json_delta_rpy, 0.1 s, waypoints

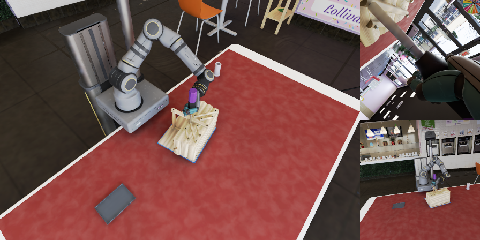R 382 51 260, -35 -94 -7, 94 -34 -6, 0, tips 31 54 86, 16 29 61, 5 28 60. Base. Camera 761 -390 946, -40 46 -79, 74 67 1

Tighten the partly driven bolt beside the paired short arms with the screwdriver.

{"arm": {"position": {"x": 4.4, "y": -3.2, "z": 13.1}, "rotation": {"roll": 0.3, "pitch": -0.2, "yaw": 0.0}, "thumb": {"thumb_x": -2.1, "thumb_y": 4.5, "thumb_z": -3.2}, "index": {"index_x": 1.8, "index_y": 7.9, "index_z": -16.6}, "middle": {"middle_x": 0.4, "middle_y": 10.0, "middle_z": -13.0}}, "base": {"forward": 0.6, "left": -0.6, "turn_left": 0.0}}
